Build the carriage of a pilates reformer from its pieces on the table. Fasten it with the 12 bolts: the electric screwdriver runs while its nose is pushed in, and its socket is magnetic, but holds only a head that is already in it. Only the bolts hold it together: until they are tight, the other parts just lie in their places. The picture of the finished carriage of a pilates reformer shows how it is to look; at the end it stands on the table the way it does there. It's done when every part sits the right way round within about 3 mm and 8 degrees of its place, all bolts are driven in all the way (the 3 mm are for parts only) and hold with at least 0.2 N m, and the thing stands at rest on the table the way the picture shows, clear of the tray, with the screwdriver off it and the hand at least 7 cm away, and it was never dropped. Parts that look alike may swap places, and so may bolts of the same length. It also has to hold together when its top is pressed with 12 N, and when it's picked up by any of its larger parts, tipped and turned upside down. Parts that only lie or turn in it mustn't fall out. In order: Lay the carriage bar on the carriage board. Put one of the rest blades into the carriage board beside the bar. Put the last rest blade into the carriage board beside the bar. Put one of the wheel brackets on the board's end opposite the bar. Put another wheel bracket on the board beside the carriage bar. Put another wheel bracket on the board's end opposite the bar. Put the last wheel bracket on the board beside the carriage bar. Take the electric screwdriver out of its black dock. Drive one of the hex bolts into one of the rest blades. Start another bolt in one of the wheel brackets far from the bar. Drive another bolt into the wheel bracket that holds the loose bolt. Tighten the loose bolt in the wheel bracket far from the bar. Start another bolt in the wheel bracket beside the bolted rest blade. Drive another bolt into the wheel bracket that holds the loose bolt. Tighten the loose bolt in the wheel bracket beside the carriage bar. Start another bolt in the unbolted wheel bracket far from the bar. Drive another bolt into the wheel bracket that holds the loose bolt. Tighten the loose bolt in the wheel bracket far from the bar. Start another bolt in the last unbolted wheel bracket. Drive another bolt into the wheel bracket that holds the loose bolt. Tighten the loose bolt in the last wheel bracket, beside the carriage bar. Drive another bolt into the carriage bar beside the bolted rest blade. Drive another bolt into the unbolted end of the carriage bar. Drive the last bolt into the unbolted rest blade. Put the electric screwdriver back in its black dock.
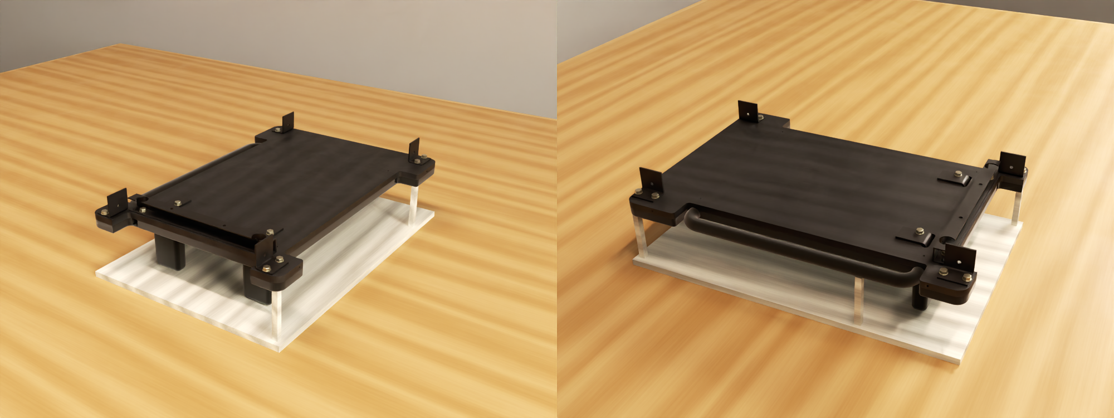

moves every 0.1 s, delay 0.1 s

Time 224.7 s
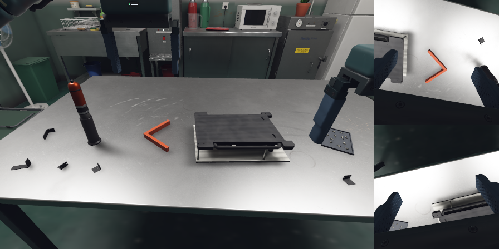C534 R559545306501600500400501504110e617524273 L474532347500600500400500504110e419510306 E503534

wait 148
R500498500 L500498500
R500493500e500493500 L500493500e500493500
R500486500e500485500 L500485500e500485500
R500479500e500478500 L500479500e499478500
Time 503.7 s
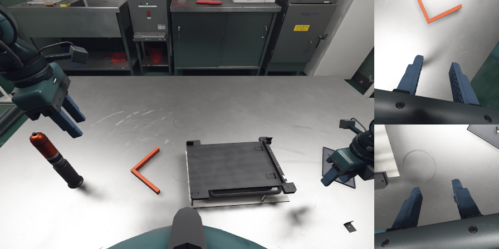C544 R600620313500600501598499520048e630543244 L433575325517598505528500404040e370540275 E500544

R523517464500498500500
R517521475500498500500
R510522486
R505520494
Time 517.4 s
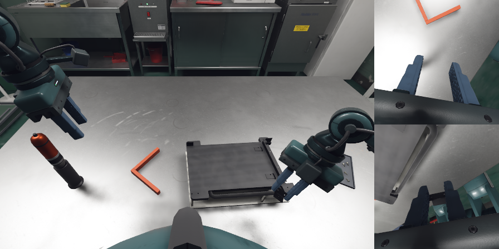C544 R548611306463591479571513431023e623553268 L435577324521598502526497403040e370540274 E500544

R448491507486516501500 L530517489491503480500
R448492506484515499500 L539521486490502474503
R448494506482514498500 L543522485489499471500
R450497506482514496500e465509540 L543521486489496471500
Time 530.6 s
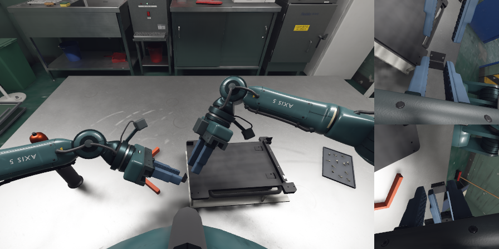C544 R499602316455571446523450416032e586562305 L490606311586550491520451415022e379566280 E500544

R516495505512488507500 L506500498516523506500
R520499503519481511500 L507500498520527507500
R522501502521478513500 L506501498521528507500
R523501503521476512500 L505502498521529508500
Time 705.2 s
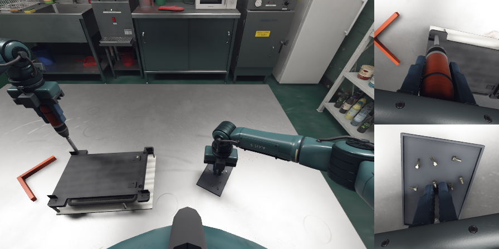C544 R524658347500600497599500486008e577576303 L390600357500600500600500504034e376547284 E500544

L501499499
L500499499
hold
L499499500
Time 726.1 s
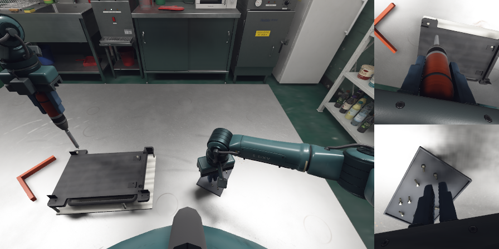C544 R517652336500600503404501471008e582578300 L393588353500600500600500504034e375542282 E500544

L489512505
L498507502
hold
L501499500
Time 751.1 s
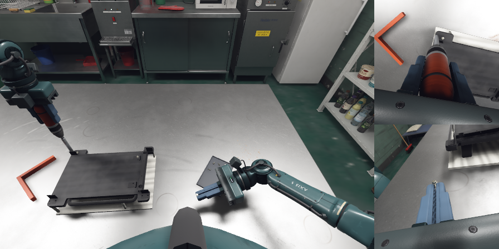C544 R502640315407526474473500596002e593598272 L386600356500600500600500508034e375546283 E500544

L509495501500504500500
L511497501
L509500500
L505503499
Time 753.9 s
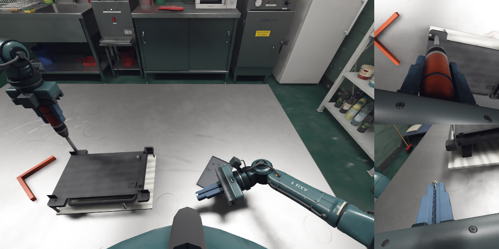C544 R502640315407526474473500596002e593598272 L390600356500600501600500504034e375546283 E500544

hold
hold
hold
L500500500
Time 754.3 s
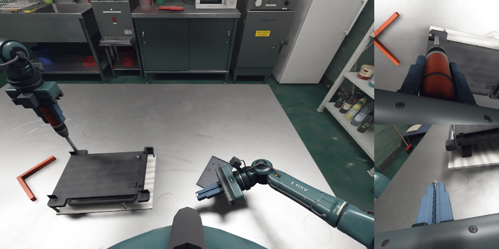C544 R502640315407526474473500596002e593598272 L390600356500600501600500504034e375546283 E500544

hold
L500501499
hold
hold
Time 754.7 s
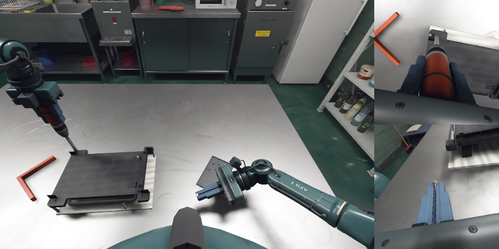C544 R502640315407526474473500596002e593598272 L390600356500600501600500504034e375547283 E500544

L500501500
hold
hold
hold
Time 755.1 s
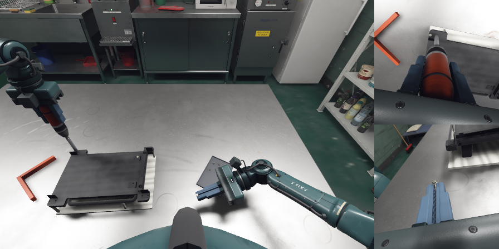C544 R502640315407526474473500596002e593598272 L390600356500600501600500504034e375547283 E500544

hold
L500502499
L500503499
L500504499
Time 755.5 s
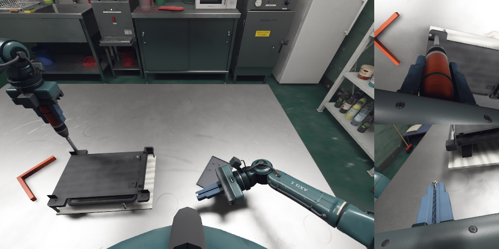C544 R502640315407526474473500596002e593598272 L390600356500600501600500504034e375547283 E500544

L500505499
L500506499
L500506499
L499506499
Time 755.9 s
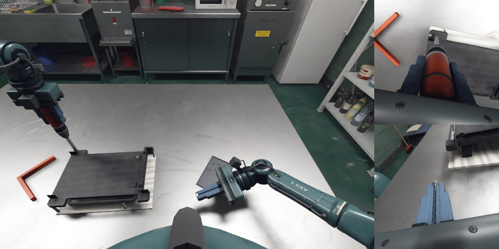C544 R502640315407526474473500596002e593598272 L390601356500600501600500504034e375547283 E500544

hold
L500505499
L500505499
hold
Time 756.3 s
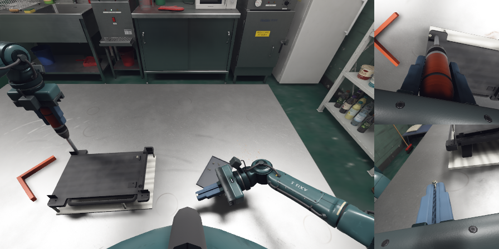C544 R501640315407526474473500596002e593598272 L390602356500600501600500504034e375547283 E500544

L499505500
hold
hold
L500505499
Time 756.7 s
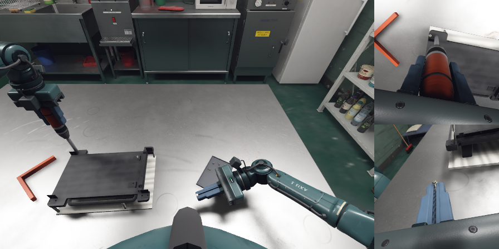C544 R501640315407526474473500596002e593598272 L390602356500600501600500504034e375547283 E500544

hold
hold
hold
L500505499
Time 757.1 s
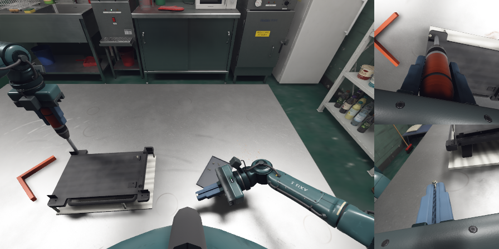C544 R501640315407526474473500596002e593598272 L390602356500600501600500504034e375547283 E500544

hold
hold
hold
hold
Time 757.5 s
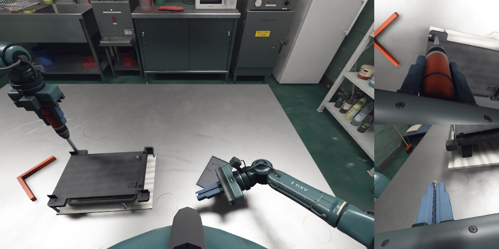C544 R501640315407526474473500596002e593598272 L390602356500600501600500504034e375547283 E500544

hold
hold
hold
hold
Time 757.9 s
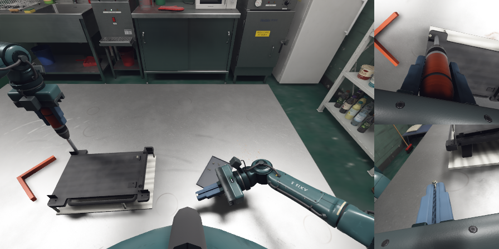C544 R501640315407526474473500596002e593598272 L390602356500600501600500505034e375547283 E500544

hold
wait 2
L500503500
L500499500
L500497501
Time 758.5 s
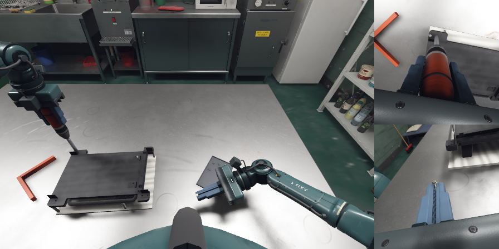C544 R502640315407526474473500596002e593598272 L390602356500600501600500504034e375547283 E500544

hold
L500500500
hold
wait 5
L500500500500498500500
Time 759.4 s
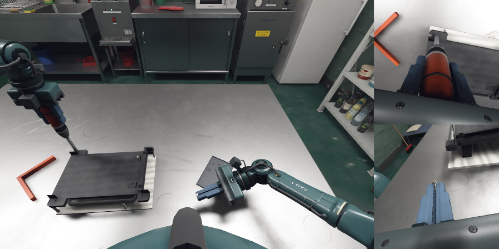C544 R502640315407526474473500596002e593598272 L390601356500600500600500504034e376547283 E500544

L500499500500496500500
hold
L500498500
hold
L500497500
L500496500
L500495500
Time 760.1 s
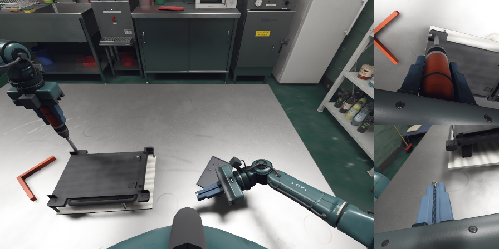C544 R502640315407526474473500596002e593598272 L390601356500600500600500508034e376547283 E500544

L500494500
L500493500
L500486500500501500500
L502478500500502500500
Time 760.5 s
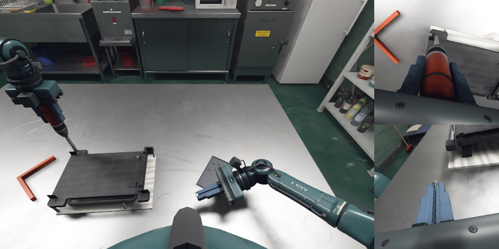C544 R502640315407526474473500596002e593598272 L390599356500600500600500508034e376546283 E500544

L507473497500502500500e499488500
L515475493500502500500
L529484488
L542495484500501500500
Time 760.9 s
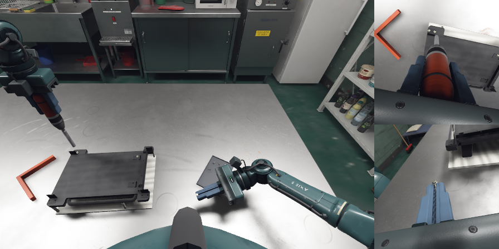C544 R502639315407526474473500596002e593598272 L394588354500600501600500505034e375541283 E500544

L548501482
L550501481
L550500481
L550499481
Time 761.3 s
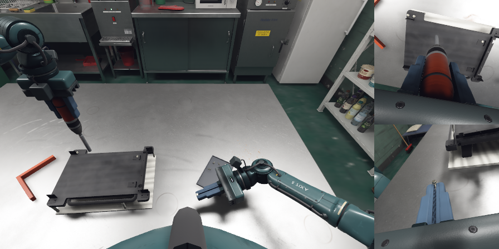C544 R502639315407526474473500596002e593598272 L415588347500600501600500504034e376543284 E500544

L550499481
L549499481
L548500481e515498517
Re498500499 L549500481
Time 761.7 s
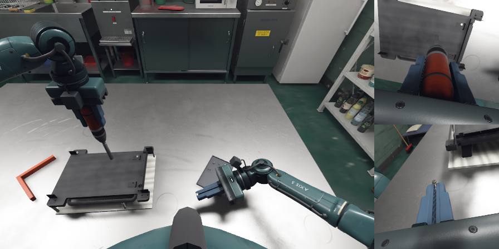C544 R502639315407526474473500596002e593598272 L434588339500600501600500504034e380543289 E500544

L549499481
L549499482
L549501482
L550500484
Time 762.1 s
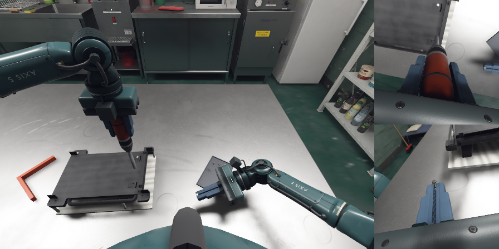C544 R502640315407526474473500596002e593598271 L458589331500600501600500504034e393543300 E500544

L549501483
L549501481
L548501480
L548501479
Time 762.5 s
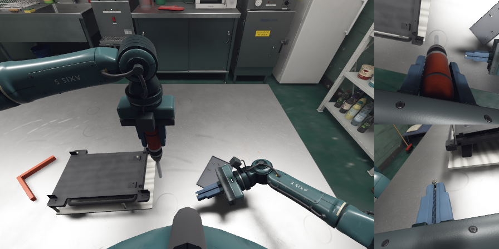C544 R502640315407526474473500596002e593598271 L479590323500600501600500504034e409543309 E500544

L546500481
L542500484
L533500487
L522499491
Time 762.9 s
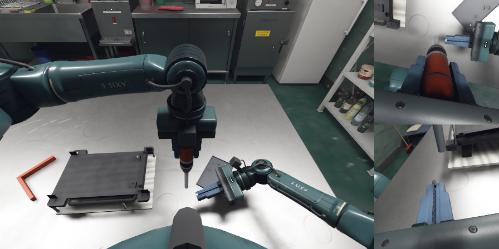C544 R502640315407526474473500596002e593598271 L498591315500600500600500504034e425543314 E500544

L511498495
hold
L500499500
hold
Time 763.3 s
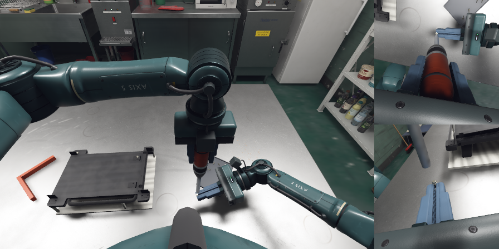C544 R502640315407526474473500596002e593598271 L503590313500600501600500504034e428543314 E500544

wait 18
L500500500
L500504500
L500508500
L499510501
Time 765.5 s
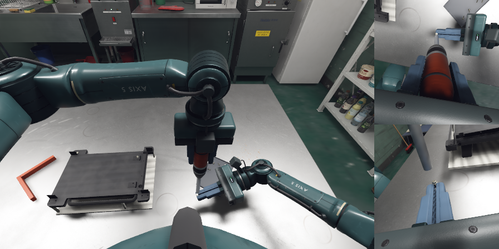C544 R502640315407526474473500596002e593598271 L503593314500600501600500504034e428544314 E500544

L499510501
L499508501
L500505501
L500503500
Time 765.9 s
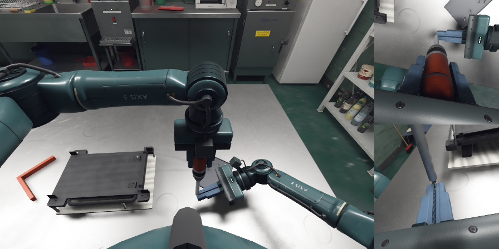C544 R502640315407526474473500596002e593598271 L502596314500600501600500504034e427546314 E500544

L500503500
R500499500
hold
hold
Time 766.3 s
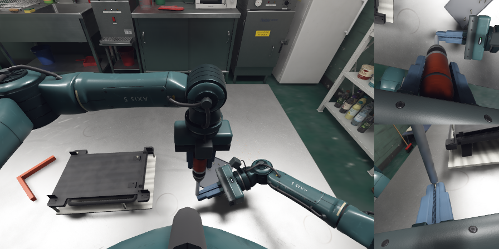C544 R502640315407526474473500596002e593598271 L502597314500600500600500504034e427546314 E500544

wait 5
L500500499
hold
L501500498
hold
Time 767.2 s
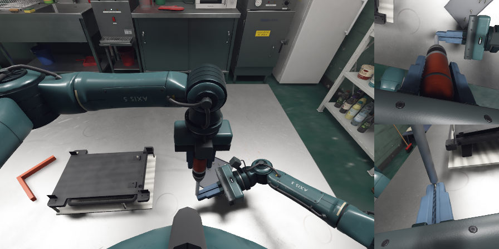C544 R502640315407526474473500596002e593598271 L502597314500600501600500504034e427546314 E500544

hold
L501500499
hold
hold
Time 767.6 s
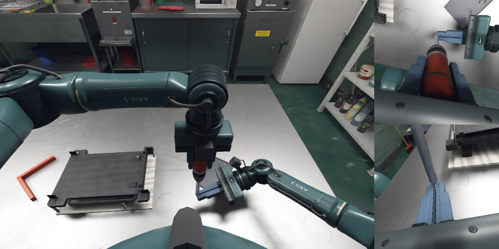C544 R502640315407526474473500596002e593598271 L503597314500600501600500504034e428546314 E500544

L500500500
hold
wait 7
L500500500
L499502500
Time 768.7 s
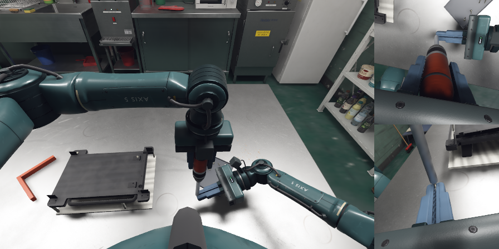C544 R502640315407526474473500596002e593598271 L502597314500600501600500504034e428546314 E500544

L499504500
L500506499
R500498500500500502500 L500506499
R500497500500500503500 L500505499
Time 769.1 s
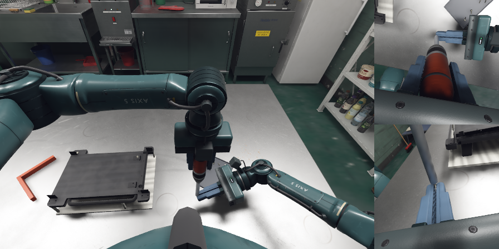C544 R502640315407526474473500596002e593598271 L502598314500600501600500504034e427547314 E500544

R499497500499500505500
R499497500498500508500 L500503499500500500490
R499497500497500510500 L500502499500500500490
R498496500497500512500 L500502499499500500490
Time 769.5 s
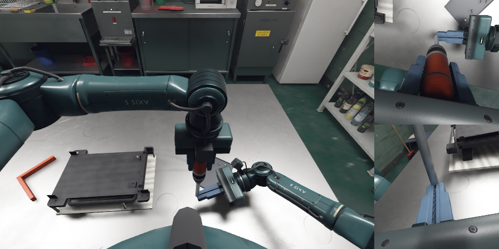C544 R502640315405516474473499596002e590600270 L502599314500600501600500504034e428547314 E500544

R498496500497500512500 L500502500499500500490
R499497500497500511500 L500503499
R499497499498500509507
hold
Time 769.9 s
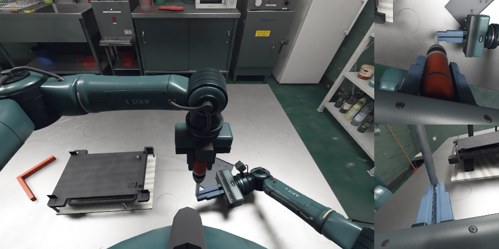C544 R501639315404501473473499596003e585604270 L502598314500600501600500504034e428547314 E500544

R500498500 L500503500
hold
hold
L499500499
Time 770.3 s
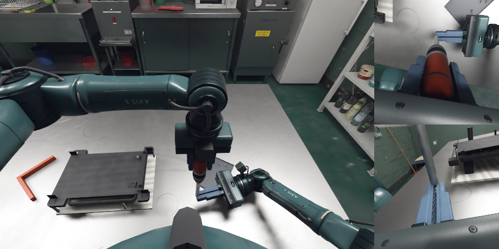C544 R501639315404500474474499596003e585604270 L503598314500600500600500505034e428547314 E500544

L499498500
R500498500 L499498501
R500499500500500500507 L500499501
hold
